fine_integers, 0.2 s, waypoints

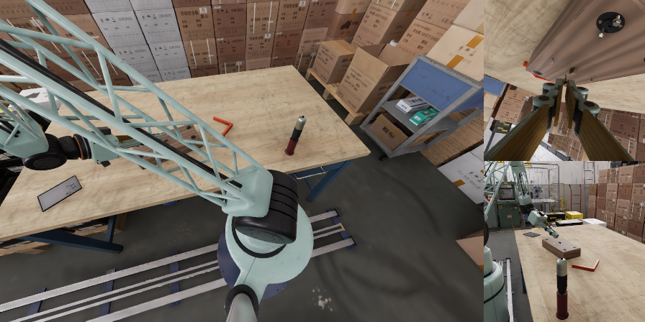R 617 -91 118, -18 -85 -50, 98 -12 -16, 6. Base. Camera 16 148 668, 29 -49 -82, -86 -51 0
61721,-9076,11814,16682,16220,-11185,600,0,0,0

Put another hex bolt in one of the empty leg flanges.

58132,-12833,11516,16009,14047,-12012,518,10,-3,1
